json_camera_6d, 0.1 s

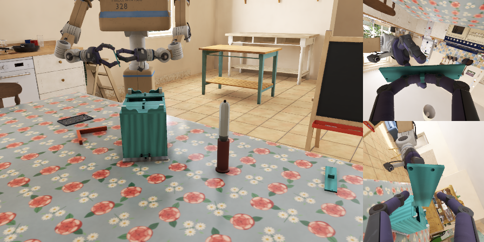R -319 -312 1431, 94 7 -32, -18 -72 -67, 58, tips 0 -38 146, 0 37 147. L -312 -313 1425, -93 8 -37, 34 60 -73, 3, tips 0 8 129, 0 -12 130. Base. Camera 494, -1 -94 -33
{"right": {"position": [-0.319, -0.312, 1.431], "rotation": [0.279, -0.686, 0.672, -0.177, -0.725, -0.666], "gripper": 0.058, "thumb": [0.000, -0.038, 0.146], "index": [0.000, 0.037, 0.147]}, "left": {"position": [-0.312, -0.313, 1.425], "rotation": [-0.159, 0.799, 0.580, 0.340, 0.595, -0.728], "gripper": 0.003, "thumb": [0.000, 0.008, 0.129], "index": [0.000, -0.012, 0.130]}, "base": [0.000, 0.000, 0.000]}

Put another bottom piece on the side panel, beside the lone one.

{"right": {"position": [-0.336, -0.312, 1.436], "rotation": [0.279, -0.686, 0.672, -0.177, -0.725, -0.666], "gripper": 0.059, "thumb": [0.000, -0.039, 0.146], "index": [0.000, 0.038, 0.147]}, "left": {"position": [-0.294, -0.319, 1.429], "rotation": [-0.153, 0.790, 0.593, 0.351, 0.605, -0.715], "gripper": 0.000, "thumb": [0.000, 0.005, 0.127], "index": [0.000, -0.005, 0.127]}, "base": [0.000, 0.000, 0.000]}
